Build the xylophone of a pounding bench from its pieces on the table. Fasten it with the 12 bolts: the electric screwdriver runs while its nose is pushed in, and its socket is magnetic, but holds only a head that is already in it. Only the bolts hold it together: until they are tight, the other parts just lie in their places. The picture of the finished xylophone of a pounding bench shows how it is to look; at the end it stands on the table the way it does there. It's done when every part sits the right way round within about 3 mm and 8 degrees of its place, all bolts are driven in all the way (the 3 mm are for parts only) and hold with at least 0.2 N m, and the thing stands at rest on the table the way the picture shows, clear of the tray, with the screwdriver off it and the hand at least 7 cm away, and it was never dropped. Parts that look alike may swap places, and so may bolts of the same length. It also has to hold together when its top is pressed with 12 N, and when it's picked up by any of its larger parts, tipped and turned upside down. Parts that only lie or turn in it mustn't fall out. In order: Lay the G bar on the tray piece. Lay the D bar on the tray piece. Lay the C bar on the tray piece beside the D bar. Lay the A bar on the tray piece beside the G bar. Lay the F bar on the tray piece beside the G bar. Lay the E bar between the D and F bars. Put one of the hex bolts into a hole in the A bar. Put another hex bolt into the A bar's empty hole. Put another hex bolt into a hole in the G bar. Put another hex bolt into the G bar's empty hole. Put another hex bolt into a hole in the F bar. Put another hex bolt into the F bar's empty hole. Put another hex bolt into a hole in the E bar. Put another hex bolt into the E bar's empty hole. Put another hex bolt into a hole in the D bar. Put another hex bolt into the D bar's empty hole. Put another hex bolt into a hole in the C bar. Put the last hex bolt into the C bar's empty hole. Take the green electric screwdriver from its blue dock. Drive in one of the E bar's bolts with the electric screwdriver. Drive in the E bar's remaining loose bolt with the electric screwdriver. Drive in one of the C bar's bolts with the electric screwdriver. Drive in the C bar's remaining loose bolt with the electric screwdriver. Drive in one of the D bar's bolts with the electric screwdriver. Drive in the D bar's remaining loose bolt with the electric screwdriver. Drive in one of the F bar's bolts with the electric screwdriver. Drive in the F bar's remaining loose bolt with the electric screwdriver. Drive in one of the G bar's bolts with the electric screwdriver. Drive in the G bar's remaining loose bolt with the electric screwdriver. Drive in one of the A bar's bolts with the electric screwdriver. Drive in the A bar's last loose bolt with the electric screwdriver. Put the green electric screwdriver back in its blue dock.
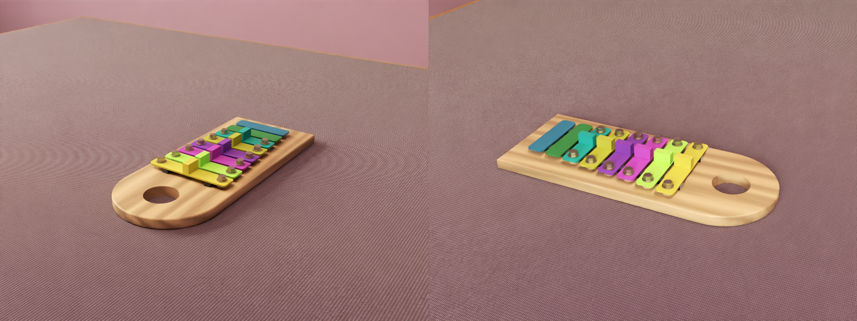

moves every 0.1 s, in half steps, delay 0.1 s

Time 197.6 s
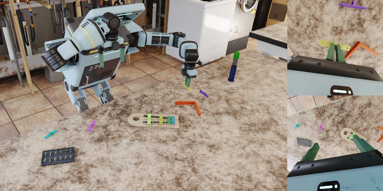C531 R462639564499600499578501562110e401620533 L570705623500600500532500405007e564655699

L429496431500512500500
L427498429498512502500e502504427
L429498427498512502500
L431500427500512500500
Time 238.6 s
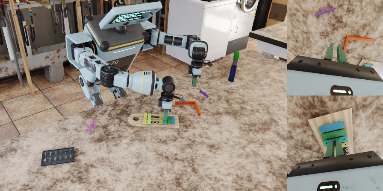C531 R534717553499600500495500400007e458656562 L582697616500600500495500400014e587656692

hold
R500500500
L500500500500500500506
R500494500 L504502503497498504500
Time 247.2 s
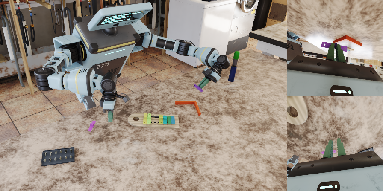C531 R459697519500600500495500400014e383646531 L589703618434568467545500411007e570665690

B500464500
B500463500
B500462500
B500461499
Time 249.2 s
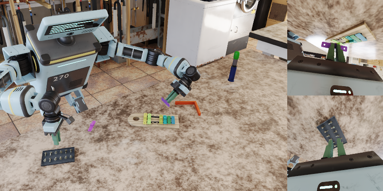C531 R406697478500600500495500400014e330646489 L536703576434568467545500410007e517665648

hold
hold
hold
hold
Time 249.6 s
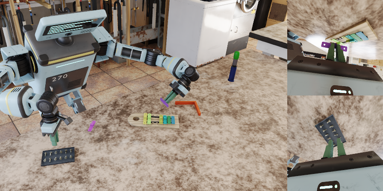C531 R406697477500600500495500400014e330646489 L535703576434568467545500410007e517665647

hold
hold
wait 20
L500500500500500498500
L498500498499500494500
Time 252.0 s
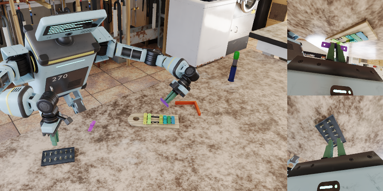C531 R406697477500600500495500400014e330646489 L535703576434568467544500410007e517665648

L495498493498502486500
L493498491498502477500
L492498486497502469500
L491498484498504465500
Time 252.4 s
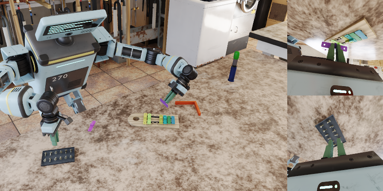C531 R406697477500600500495500400014e330646489 L534703574443576467543493410007e517664652

L491498482500504465500
L491498482500504464500
L491498484500506464500
L491500484500506464500
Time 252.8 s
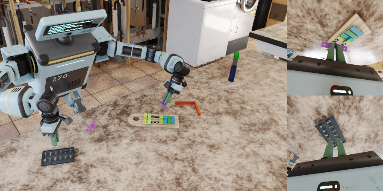C531 R406697477500600500495500400014e330646489 L532703570465588469537482409007e517662656

L491502484502506464500
L489502484505506462500
L489502484505506462500
L491502484506506465500
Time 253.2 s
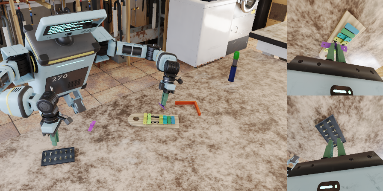C531 R406697477500600500495500400014e330646489 L530703567489595472526476407007e517661656

L491504484506508465500
L491504484508508465500e501492480
L491504484508506465500
L489502482510506463500
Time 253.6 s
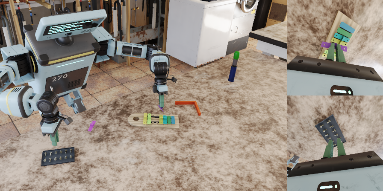C531 R406697477500600500495500400014e330646489 L528704563514596477515475404007e517659652

L489504482510506465500
L491504482512506466500
L491506484512506466500
L489504484514506464500
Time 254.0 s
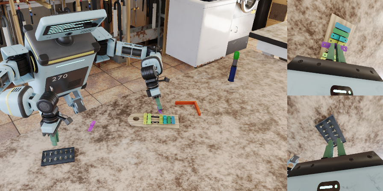C531 R406697477500600500495500400014e330646489 L526705560538591484504481402007e517660643

L491504484514506464500e494498450
L489504484516506466500
L490506486515504470500
L492510486513502472500
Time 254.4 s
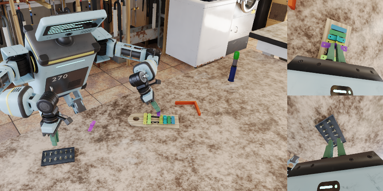C531 R406697477500600500495500400014e330646489 L524706556559580491496492400007e516660633

L494516489510502477500
L495520493507502485500
L496520497
L498518500502500498500
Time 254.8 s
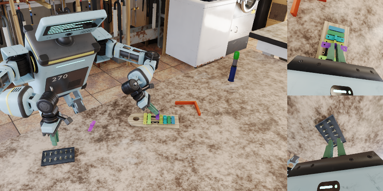C531 R406697477500600500495500400014e330646489 L523709554570571495494499400007e514663627

L498514500
L500506500
hold
hold
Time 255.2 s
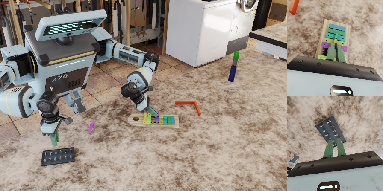C531 R406697477500600500495500400014e330646489 L523711554570571496494500400007e513664627

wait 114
L500504500
L500510500500500498500
L500514500
L500516500e498500498
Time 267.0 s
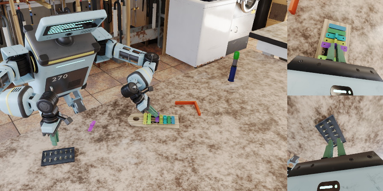C531 R406697477500600500495500400014e330646489 L523713554571571496494500400007e513665627

L500512500
L500508500
L500508500
L500506500500500500514
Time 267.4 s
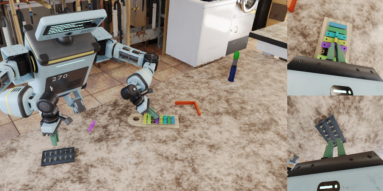C531 R406697477500600500495500400014e330646489 L523715554571570496494500400007e513665626

L500504500500500500507
L500500500
L500494500
L500488500
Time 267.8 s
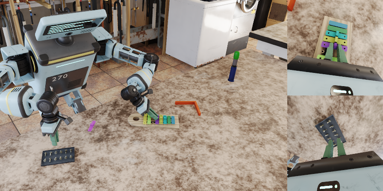C531 R406697477500600500495500400014e330646489 L523716554571570496494500400014e513665626

L498478500
L492468499500500502500
L476466496501500506500
L458470495502500511506
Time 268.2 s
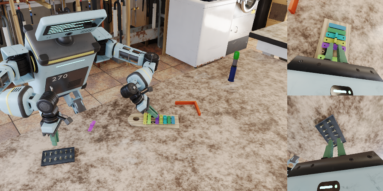C531 R406697477500600500495500400014e330646489 L521710554570571496494500400014e513663626

L435476491501502516500e494488477
L417482488503502521500e492474466
L409486488504502523500e489456458
L407490488504502523500e487446455
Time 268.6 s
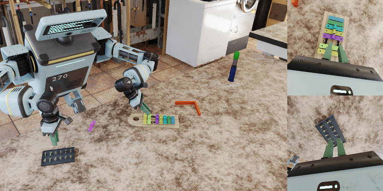C531 R406697477500600500495500400014e330646489 L506706552560580496493501400020e512657619

L407494486502502525500e483442456
L403496485502502525500e479442456
L405498486504502525500e477464457
L407502484504502525500
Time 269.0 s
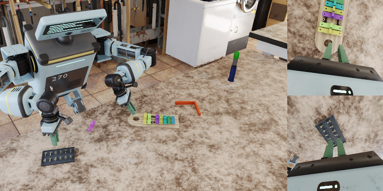C531 R406697477500600500495500400014e330646489 L486704549546589497491501400020e507647609

L408504482502502525500
L407508484502502525500e476514461
L407510484502502525500
L405510486502502525500
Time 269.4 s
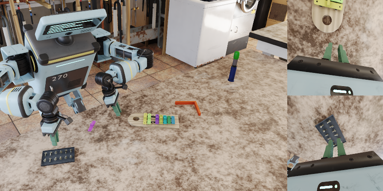C531 R406698477500600500495500400014e330647489 L466706545529596498489501401020e502650601

L407512486502502525500
L411516489502502525500
L416520492502502523500e474524473
L422524493503502521500
